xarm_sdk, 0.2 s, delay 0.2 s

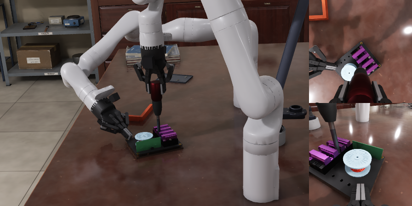R 481 -3 797, -69 51 -52, 60 80 0, 0. L 366 16 968, -1 -5 -100, -97 24 0, 37. Camera 175 1571 1524, 12 -92 -36, -99 -10 -7
right.set_servo_cartesian([481.0, -2.6, 796.8, 179.7, -58.8, 143.6])
right.set_gripper_position(0)
left.set_servo_cartesian([365.8, 15.9, 968.0, 180.0, -3.0, -104.0])
left.set_gripper_position(371)

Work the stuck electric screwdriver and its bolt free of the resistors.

right.set_servo_cartesian([480.7, -2.7, 788.1, 180.1, -58.2, 143.0])
left.set_servo_cartesian([365.6, 15.8, 970.7, 179.5, -3.5, -104.0])
left.set_gripper_position(276)
